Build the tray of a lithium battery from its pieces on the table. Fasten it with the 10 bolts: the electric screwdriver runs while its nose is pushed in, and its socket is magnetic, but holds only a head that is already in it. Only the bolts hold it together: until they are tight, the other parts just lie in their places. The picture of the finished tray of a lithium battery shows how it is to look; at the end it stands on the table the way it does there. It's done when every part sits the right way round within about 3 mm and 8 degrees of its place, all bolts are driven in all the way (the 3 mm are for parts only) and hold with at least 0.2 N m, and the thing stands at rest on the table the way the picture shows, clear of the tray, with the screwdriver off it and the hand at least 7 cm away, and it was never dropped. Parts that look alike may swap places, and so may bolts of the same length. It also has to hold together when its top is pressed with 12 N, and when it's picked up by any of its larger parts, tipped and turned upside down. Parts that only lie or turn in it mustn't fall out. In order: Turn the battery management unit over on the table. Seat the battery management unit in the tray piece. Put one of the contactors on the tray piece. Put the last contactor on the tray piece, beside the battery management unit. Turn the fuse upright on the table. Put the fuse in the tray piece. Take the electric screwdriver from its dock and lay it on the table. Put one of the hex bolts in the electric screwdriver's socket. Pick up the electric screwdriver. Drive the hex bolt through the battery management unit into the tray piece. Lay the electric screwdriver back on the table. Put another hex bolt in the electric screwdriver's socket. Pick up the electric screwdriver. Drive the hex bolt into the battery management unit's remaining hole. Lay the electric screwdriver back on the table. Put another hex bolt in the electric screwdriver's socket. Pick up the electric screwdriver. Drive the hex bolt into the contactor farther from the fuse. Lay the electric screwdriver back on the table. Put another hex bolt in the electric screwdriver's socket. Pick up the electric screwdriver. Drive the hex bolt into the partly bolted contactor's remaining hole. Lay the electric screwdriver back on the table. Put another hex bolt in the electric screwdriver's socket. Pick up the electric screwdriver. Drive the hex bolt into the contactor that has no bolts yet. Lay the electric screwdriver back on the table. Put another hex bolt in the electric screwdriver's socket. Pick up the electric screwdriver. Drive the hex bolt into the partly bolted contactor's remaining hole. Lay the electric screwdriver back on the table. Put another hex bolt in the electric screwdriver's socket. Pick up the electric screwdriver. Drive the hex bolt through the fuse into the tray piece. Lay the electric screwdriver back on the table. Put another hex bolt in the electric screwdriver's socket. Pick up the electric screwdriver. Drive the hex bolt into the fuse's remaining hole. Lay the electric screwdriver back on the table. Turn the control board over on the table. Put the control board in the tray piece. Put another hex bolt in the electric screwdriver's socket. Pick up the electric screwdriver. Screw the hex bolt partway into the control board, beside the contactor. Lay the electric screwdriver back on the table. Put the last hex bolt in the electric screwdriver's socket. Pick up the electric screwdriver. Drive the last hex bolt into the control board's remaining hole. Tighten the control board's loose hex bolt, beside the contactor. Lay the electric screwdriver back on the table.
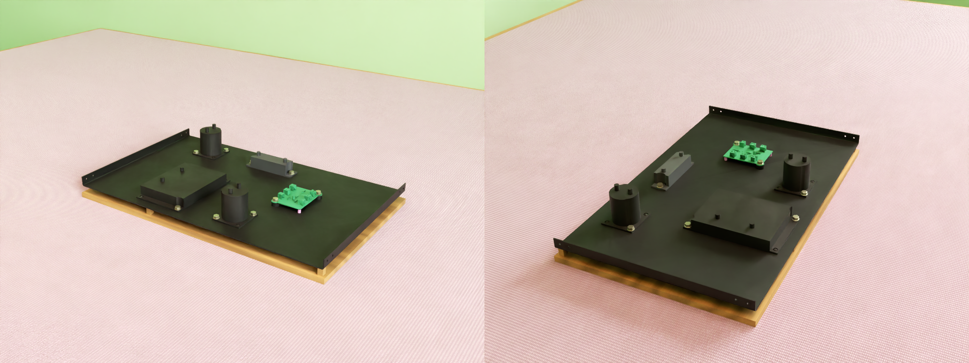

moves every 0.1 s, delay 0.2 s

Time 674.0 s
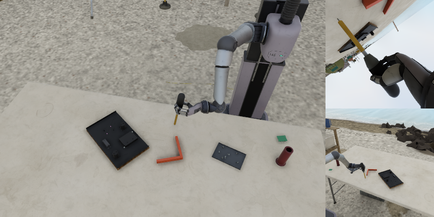C549 R519738459417493555445504417024t513522604i518559604m504557605r489557602e576678498

Ri499490498
hold
Rt498534485m501481492
Rm502481491
